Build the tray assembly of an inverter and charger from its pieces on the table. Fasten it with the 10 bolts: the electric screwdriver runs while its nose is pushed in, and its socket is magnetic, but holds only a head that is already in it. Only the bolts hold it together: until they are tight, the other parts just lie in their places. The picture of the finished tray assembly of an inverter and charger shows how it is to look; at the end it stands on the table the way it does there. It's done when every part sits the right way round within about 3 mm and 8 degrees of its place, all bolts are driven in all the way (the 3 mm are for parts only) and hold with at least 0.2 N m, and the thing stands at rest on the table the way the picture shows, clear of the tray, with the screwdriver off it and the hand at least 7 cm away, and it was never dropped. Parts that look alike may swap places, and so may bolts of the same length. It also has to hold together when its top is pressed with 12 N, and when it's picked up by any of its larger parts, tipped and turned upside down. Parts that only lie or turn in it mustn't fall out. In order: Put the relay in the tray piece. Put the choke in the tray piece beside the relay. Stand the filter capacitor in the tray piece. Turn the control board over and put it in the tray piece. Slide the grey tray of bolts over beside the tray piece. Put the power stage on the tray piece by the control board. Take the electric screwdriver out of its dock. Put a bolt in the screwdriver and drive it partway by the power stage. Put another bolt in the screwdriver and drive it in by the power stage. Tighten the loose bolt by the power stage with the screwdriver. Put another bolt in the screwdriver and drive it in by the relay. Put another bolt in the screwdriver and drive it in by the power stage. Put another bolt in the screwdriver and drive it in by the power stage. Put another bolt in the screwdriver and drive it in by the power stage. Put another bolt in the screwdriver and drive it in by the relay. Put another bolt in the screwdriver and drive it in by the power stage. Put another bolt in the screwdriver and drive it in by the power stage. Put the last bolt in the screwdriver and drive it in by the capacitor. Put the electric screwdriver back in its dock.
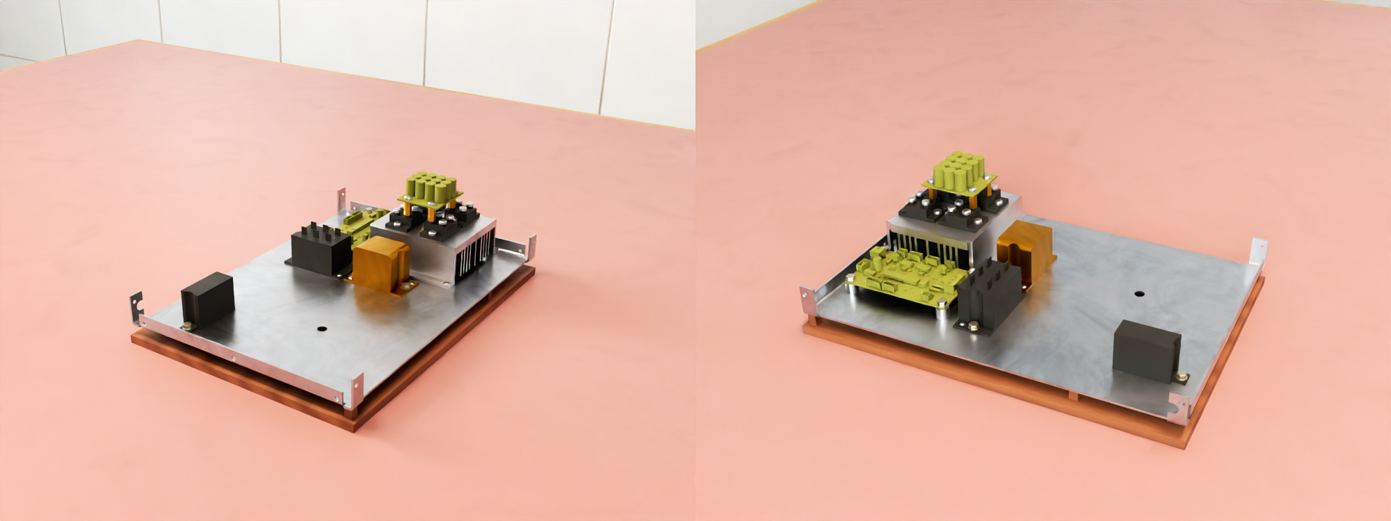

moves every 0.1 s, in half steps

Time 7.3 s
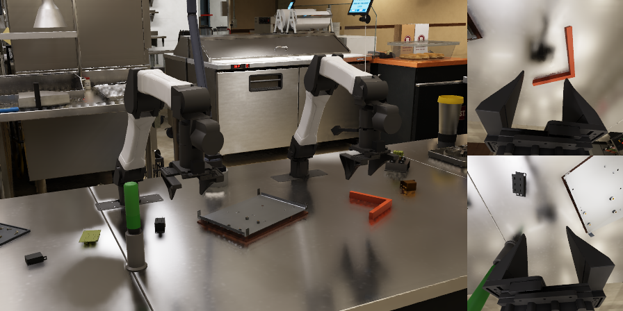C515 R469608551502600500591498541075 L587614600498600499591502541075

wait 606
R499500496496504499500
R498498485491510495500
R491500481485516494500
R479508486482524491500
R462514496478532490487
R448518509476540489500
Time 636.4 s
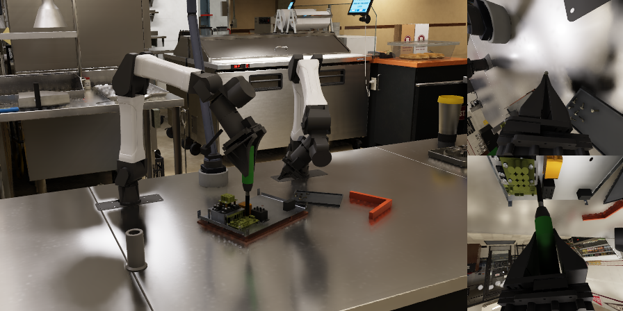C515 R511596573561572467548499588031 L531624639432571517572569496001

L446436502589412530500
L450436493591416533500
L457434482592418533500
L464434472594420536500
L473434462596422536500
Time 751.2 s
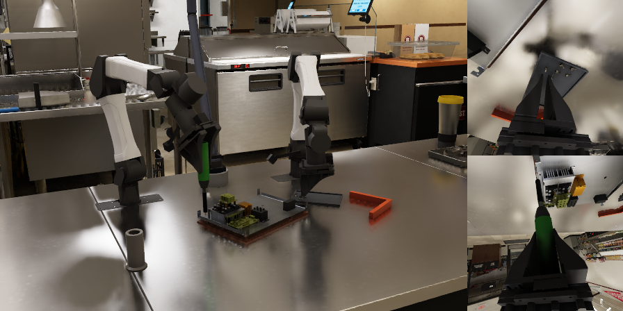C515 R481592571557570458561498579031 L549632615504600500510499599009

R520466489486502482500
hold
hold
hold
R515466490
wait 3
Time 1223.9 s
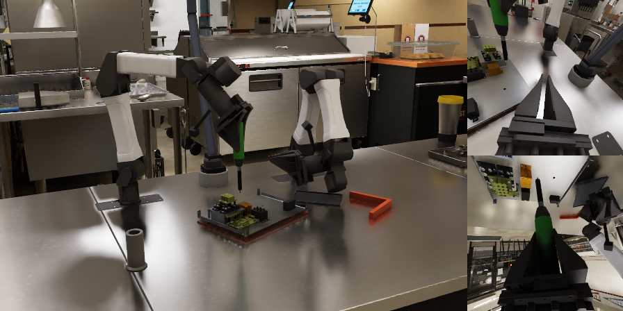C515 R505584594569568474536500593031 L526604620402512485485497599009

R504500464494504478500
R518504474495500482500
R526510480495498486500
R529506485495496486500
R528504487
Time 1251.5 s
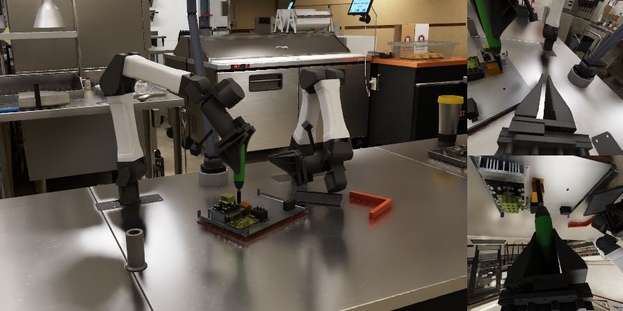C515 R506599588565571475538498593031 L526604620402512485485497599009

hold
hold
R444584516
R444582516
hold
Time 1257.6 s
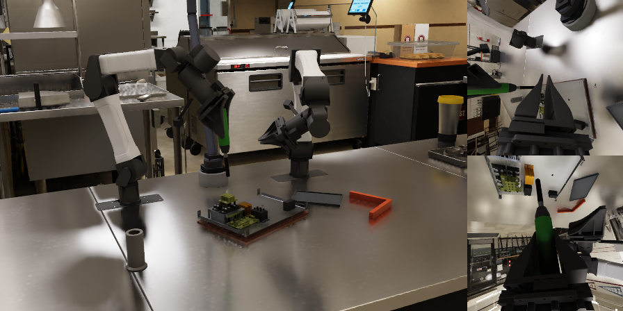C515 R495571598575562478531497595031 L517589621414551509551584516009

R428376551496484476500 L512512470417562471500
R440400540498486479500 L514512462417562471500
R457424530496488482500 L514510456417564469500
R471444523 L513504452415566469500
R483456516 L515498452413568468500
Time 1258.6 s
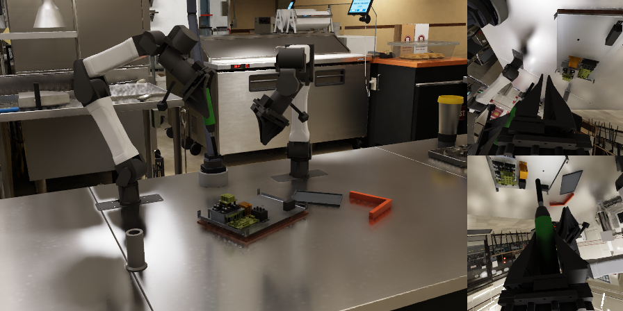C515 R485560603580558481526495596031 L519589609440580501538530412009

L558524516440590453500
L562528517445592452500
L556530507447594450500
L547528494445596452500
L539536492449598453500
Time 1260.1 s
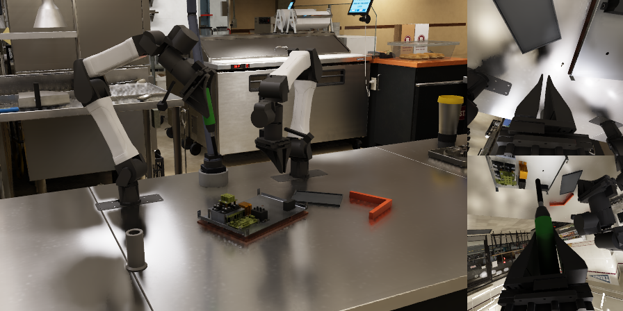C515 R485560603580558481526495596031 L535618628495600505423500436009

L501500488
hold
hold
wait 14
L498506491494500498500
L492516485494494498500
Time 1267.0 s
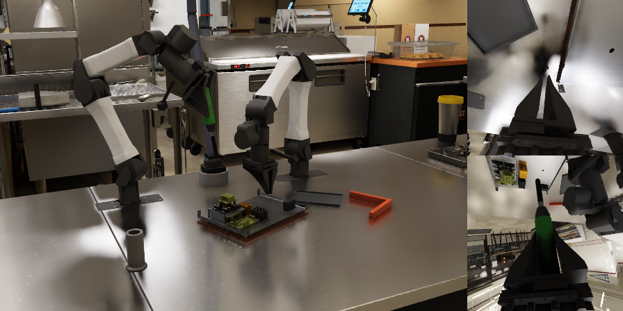C515 R485560603580557481526495596031 L524634623496600505422499437009

hold
L508514494
L509518490
L509522488
L511526489
L513524491
L512522495
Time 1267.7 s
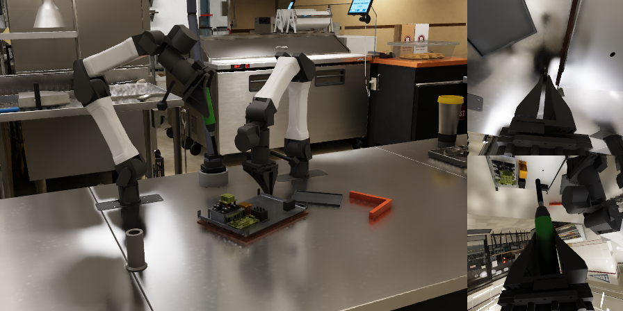C515 R485560603580557481526495596031 L525635623496600505423500437009

L509520496
L506518493
L504516493
L502516492
L502516492
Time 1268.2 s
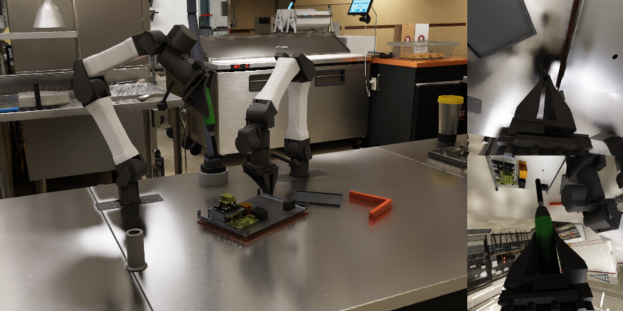C515 R485560603580557481526495596031 L525637622496600505422500437009

L502514492499502496500
hold
L502512492
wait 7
L502512492499502496491
hold
hold
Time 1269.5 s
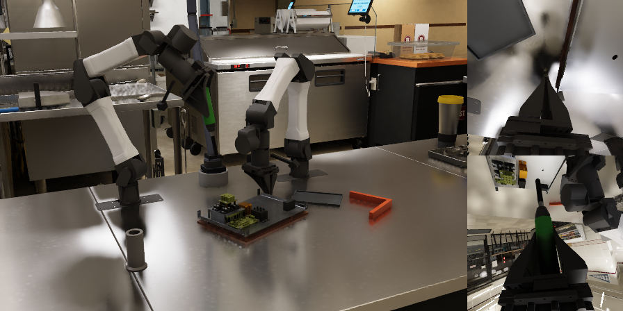C515 R485560603580557481526495596031 L524637622496600505422500437001

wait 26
L504508495
L504494493497502497500
L504480493496502499500
L506474493
L506470493
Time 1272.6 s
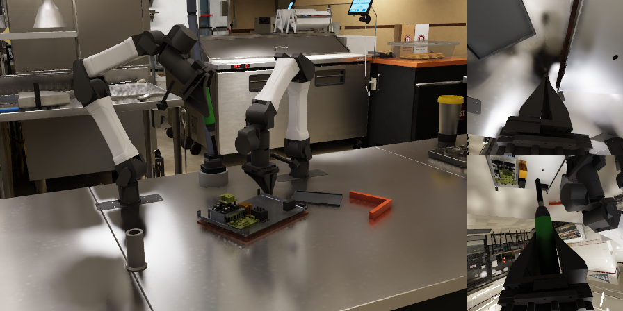C515 R485560603580557481526495596031 L525637623496600505422501437001

L504464493
L502460492496500501500
L499460498499494504500
L496464505504486507500
L500476516513472506500
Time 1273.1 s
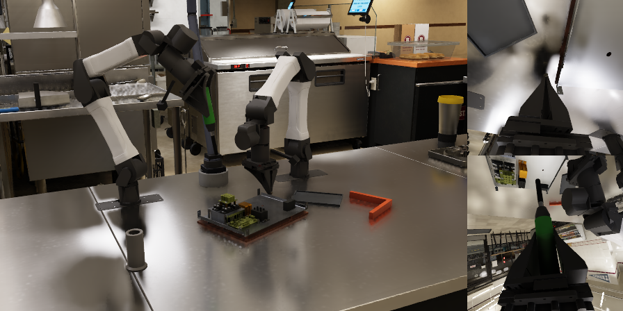C515 R485560603580557481526495596031 L525633623496600506423501436001

L503486526521458506500
L509492534529440506500
L512496539535424508500
L513498545542410507500
L510498548546402506500
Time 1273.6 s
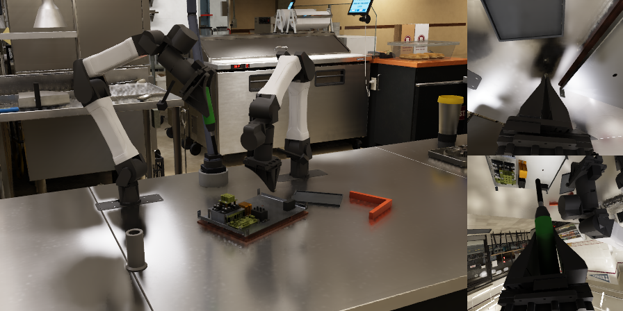C515 R485560603580557481526495596031 L528632626489598517449509415001

L503494551550396505500
L497490551553394504500
L490486553555394505500
L482482557557394503500
L478480565562394500500
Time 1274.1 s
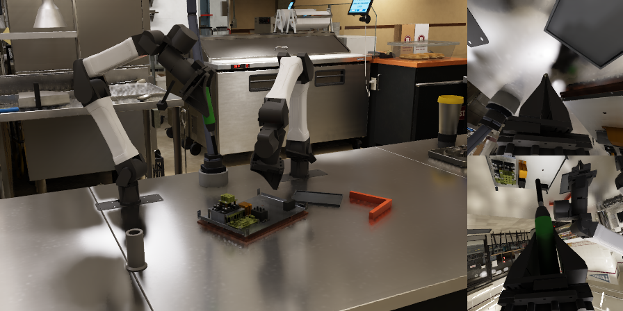C515 R485560603580557481526495596031 L529632633473591530502532405001

L475478568567396497500
L470472564569396496500
R503460505 L466466557571398497500
R521452499493496481500 L462462548571398497500
R543444495490498477500 L460458539575400498500
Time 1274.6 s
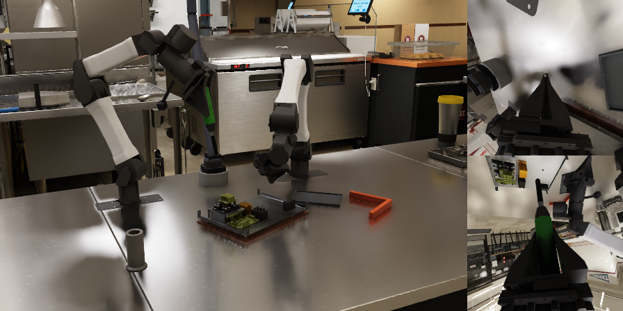C515 R485560603580557481526495596031 L526628640454581538548558435001

R566436499488494476500 L460456533577402498500
R593430509488488476500 L460456526579404501500
R623426521488484474500 L460452518581406501500
R639428536488480474500 L460450510584406502500
R650432551488476474500 L461448500586408505500
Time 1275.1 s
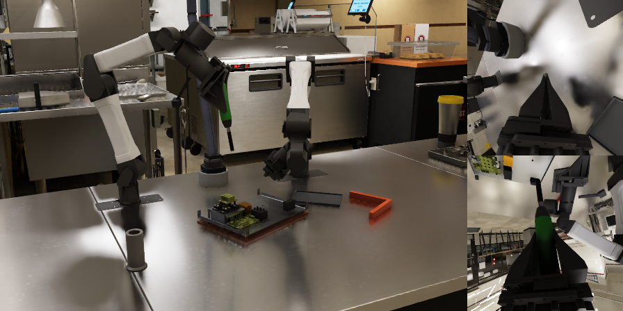C515 R499558608581557488516497599031 L521622642435567536569572491001

R652438560490476475500 L465446492590410506500
R646444567491478473500 L469444483591412508500
R634452570493480473500 L474442474592414511500
R614460568497484474500 L480442466591416514500
R595470561500490477500 L486444459593418517500
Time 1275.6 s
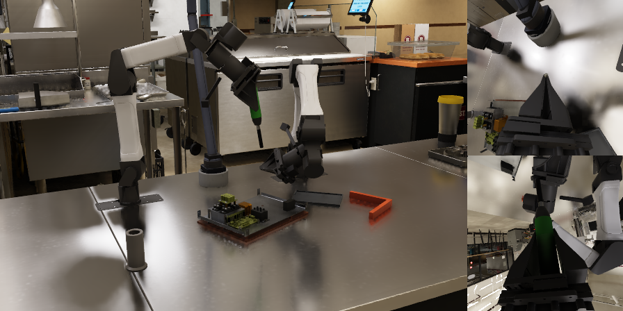C515 R520559621582557500500499600031 L518614637417550525555565552001

R570484546501496482500 L494446453594420519500
R552494531500500484500 L504450447596422522500
R537484516 L514454442596424526500
R527476507 L525460438595426530500
L534466437593430532500
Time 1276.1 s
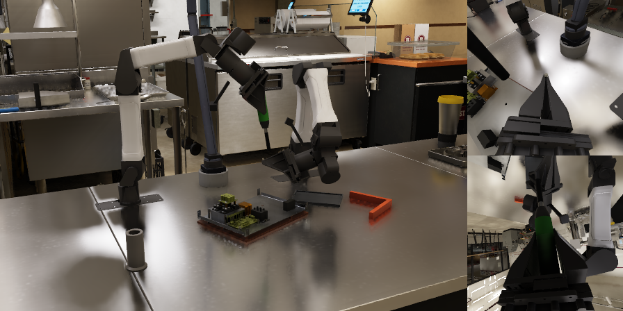C515 R524562626582557502497500600031 L521608629406533505517534592001

L537470440588434534500
R520470503503504482500 L535466447572444532500
L530462458557454528500
L521464470540466521500
L509468482529476516500
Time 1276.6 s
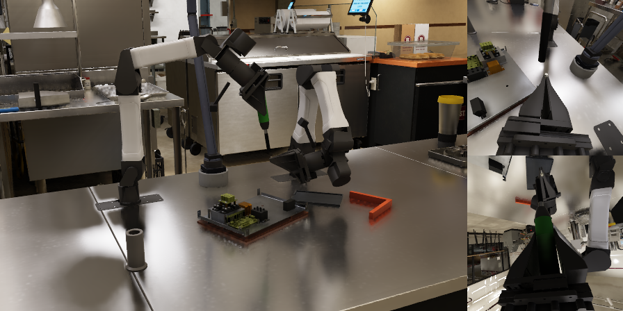C515 R524563626582557502498499600031 L526604621403522487488503599001

L498472493518486511500
L492476498511492507500
L494482498507496506500
hold
L499494496501498502500
L500496494498498501500
L502498494
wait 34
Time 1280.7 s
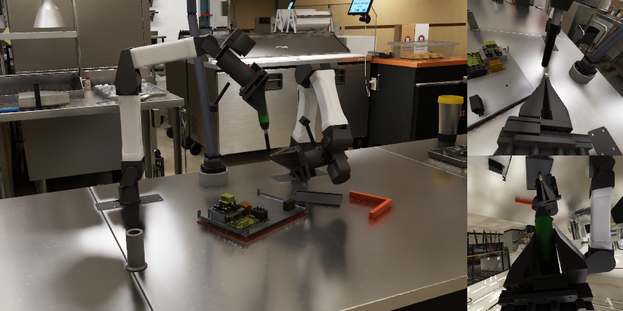C515 R524563626582557502498499600031 L526602621403521486485498599001

hold
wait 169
R522462502
R526462505
R529464508
R533466509
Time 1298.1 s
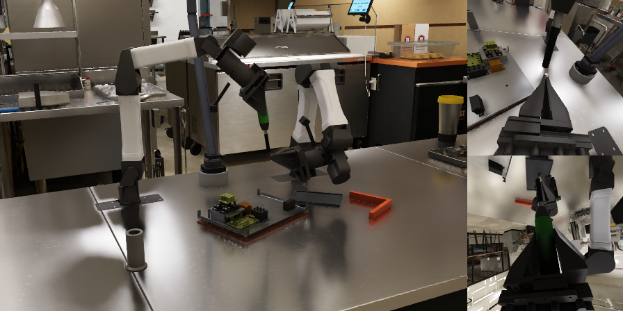C515 R524564627582558502498499600031 L526602621403521486485498599001

R536466512
R539468510
R539468509
R537466508
hold
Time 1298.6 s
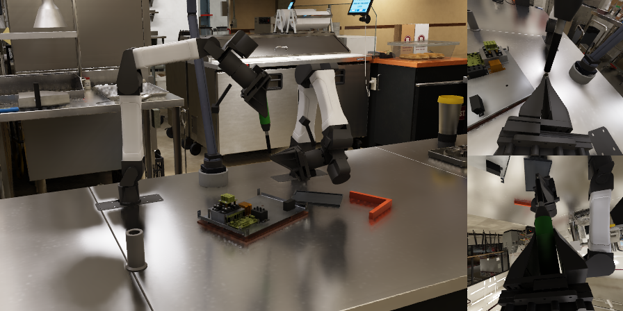C515 R525565628581558502497499600031 L526602621403521486485498599001

R532460505
R531460502
R529462502
R527466501
R525468501
R523472500
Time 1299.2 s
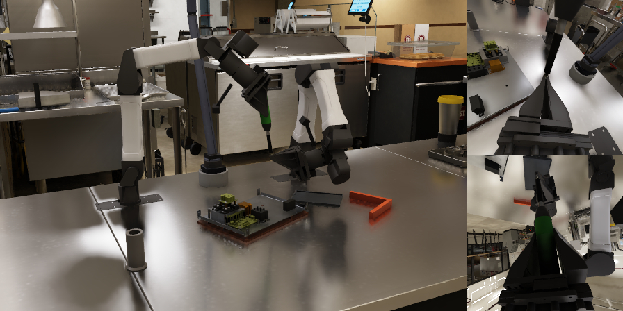C515 R526564628582557502498499600031 L526602620403521486485498599001

hold
R519476499
hold
hold
R518468501
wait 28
R516474500502504486500 L500494494
R508494500504502499500 L500482492495496503500
R504514501505500512500 L501472490495494505500
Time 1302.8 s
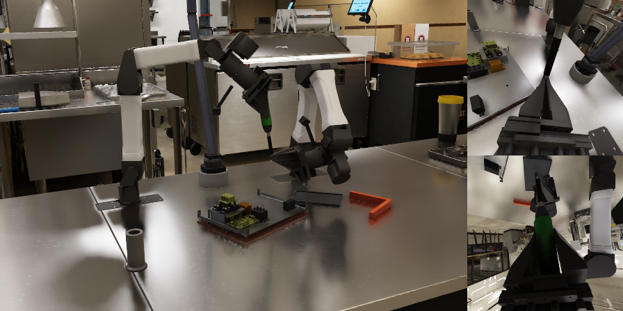C515 R526565628582557502498499600031 L526602620403521486485498599001

R508514500504500516500 L501470490492494506500
R514512502504500518500
R516510502
R514514502 L501470488
R506528502501500513500 L502460484494492509500
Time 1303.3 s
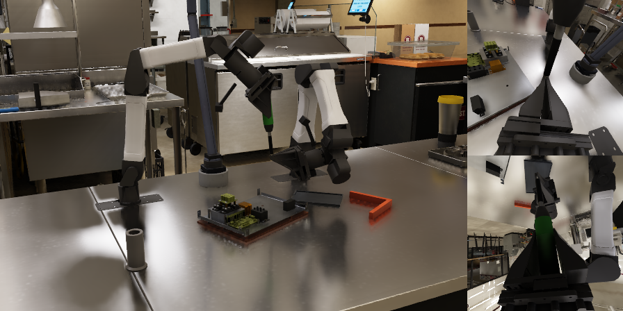C515 R528566628579562503498499600031 L526602621403521486485499599001

R499548502498500516500 L504450478494488513500
R497570503498500524500 L505440474493486517500
R497590503498500531500 L506432471495482519500
R498592501 L506430469494482521500
R498580499497500528500 L506438471497484520500
R506540500498500514500 L504462478500488515500
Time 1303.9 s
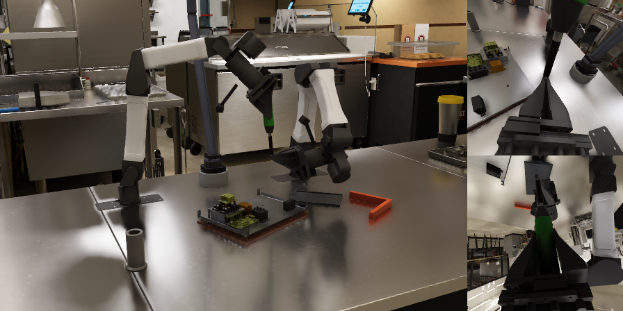C515 R528567628578563503497498600031 L526602621403521486485499599001

R515502500498500501500 L503486488505492512500
R521484499500502494500 L502496492508494508500
R523476500501502490500 L501502496508496508500
R523476500 L501502498
hold
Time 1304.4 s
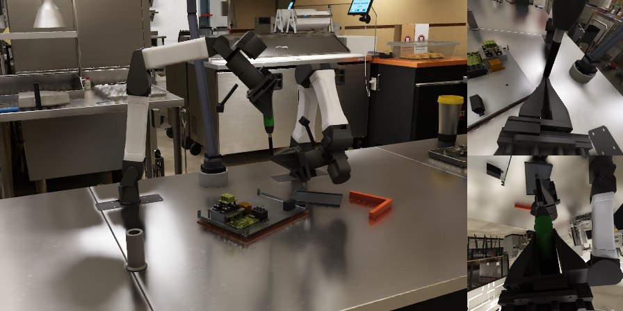C515 R529567628578563502498499600031 L526603620403521486485498599001

hold
hold
hold
hold
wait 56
R518470503501500488500 L499494498505496505514
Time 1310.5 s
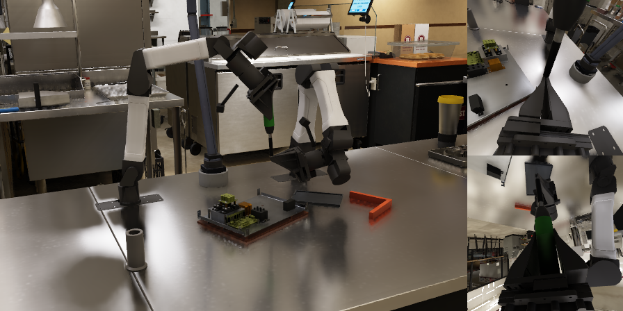C515 R529567628577563502498499600031 L526603620403521486485497599002

R509462505 L499494498505496505508
R503458505503498488500 L500496500503498505500
R507460498503502490500 L503506505501504498500
R511464489504506493500 L506514510498508493500
R514466487 L506516510
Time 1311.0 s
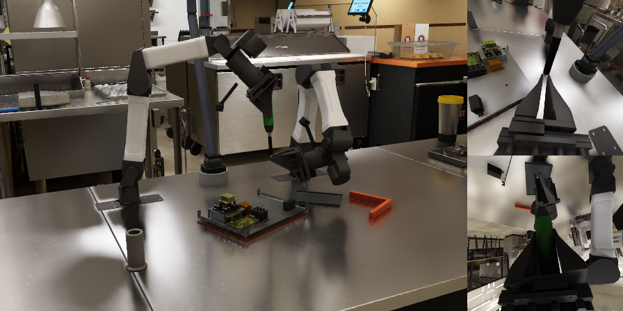C515 R528566628578563502498499600031 L526604621403521486486498599009

L506514510
L507510506500506494500
hold
hold
hold
R514476495
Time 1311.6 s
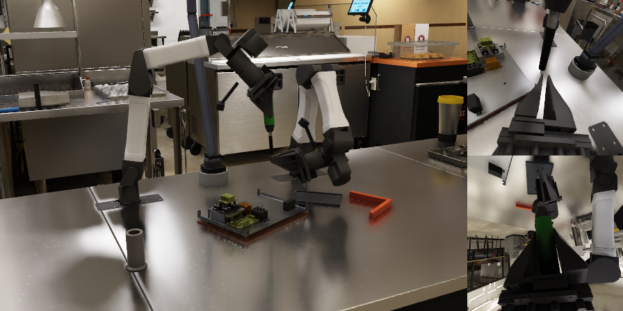C515 R529566627577564502499499600031 L527605622404523488488499599009

R526482480502508492500 L509512505496508493500
R544488460500516492500 L516526509488516482500
R574498435499522489500 L531544508473526468500
R598508413500528485500 L546558506457534453500
R610522399500530485500 L564560503442542439500
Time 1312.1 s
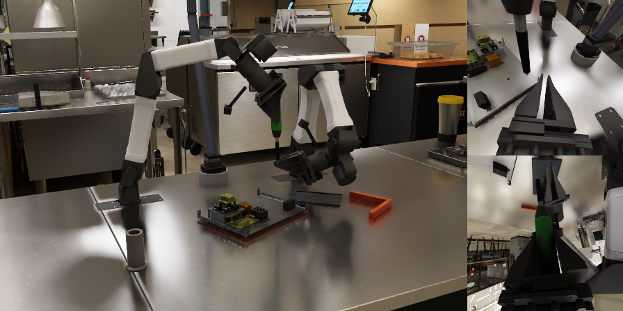C515 R535570619575566496506499600031 L530609622406534492496512599009

R614528392498530485500 L581556499433548426500
R607528396498528483500 L599554494431554417500
R595522403496524482500 L615550488431556411500
R572526424496516484500 L633542484435556406500
R554530446497508487500 L650534481439556403500
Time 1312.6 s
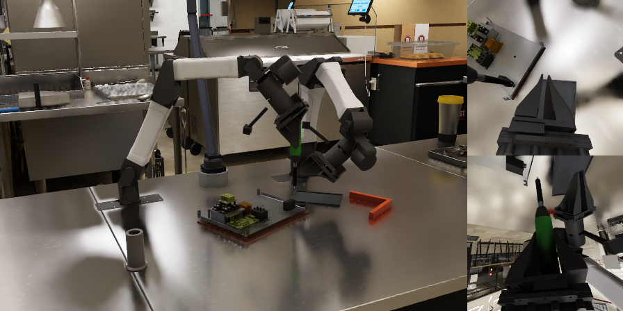C515 R547585603571569486519500598031 L546616618427569496533540586009

R532506465496502482500 L665522479449554399500
R515478477496500478500 L677508474455552399500
R505470483496498478500 L686488472461548398500
R504454486 L690470473466542397500
R509434488 L687450476470536403500
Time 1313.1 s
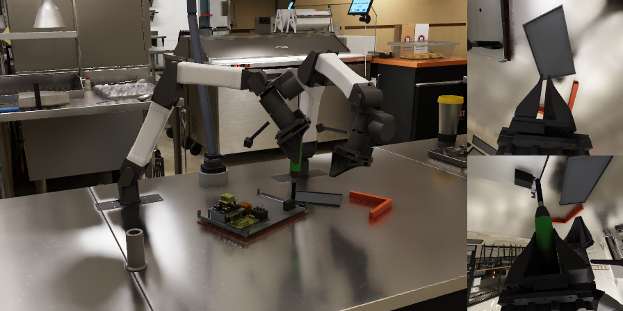C515 R546594599568572485521501598031 L573616613469595489571530563009

R515418490496496470500 L676434479475530408500
R519416493 L652430483480522422500
R517422492 L624432486484516436500
L590446489488510451500
L562458492
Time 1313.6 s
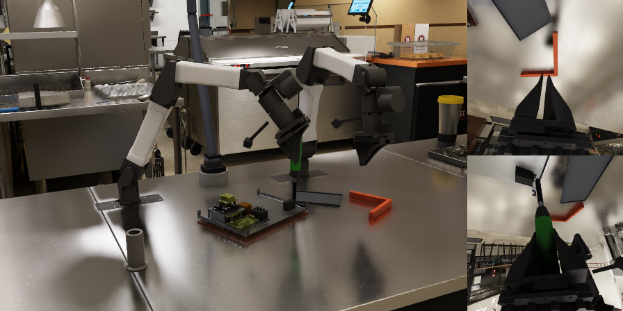C515 R546593599569571485521501598031 L593608610502598482584508554009

L543468493492506475500
hold
R516426496497498474500
hold
hold
hold
L521474491
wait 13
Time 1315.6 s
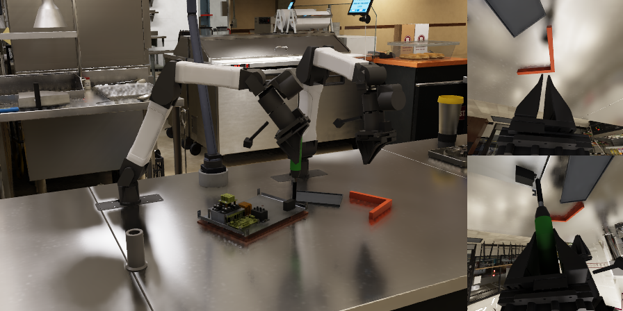C515 R546593598569571485521501598031 L595607611506598483585504552009

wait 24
R516428496
R517430492
R517430490
R516432488
hold
hold
hold
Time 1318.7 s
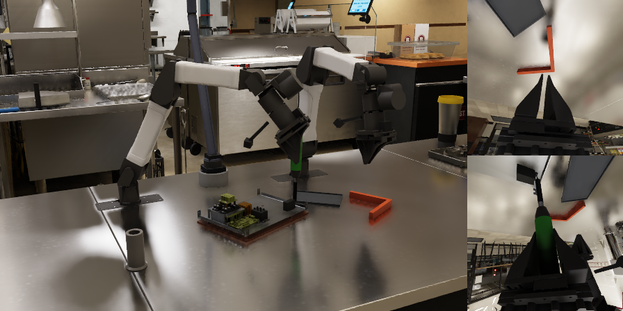C515 R546593597570570484521501598031 L595607611506598483585504552009

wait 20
R514436495
hold
R512438493
R512440493496496476500
R510440492
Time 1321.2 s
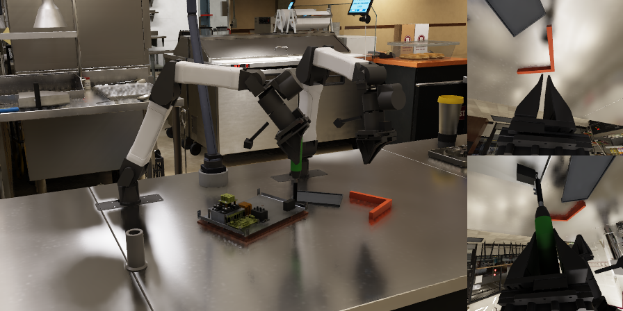C515 R546593597570570484521501598031 L595607611506598483585504552009

R510438492
R512436493
hold
R518430496
R517432498
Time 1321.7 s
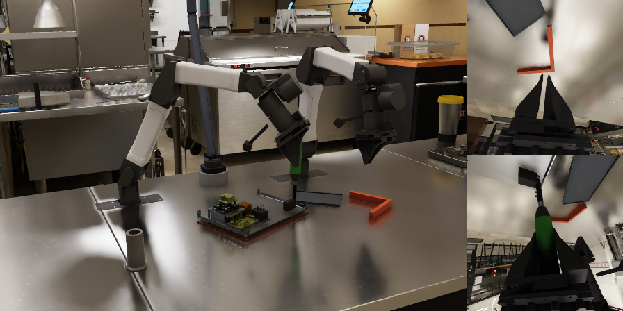C515 R546595597569570485521501598031 L595607611506598483585504552009

R517434498
R515436500
R515438500
R514436502
R514434502
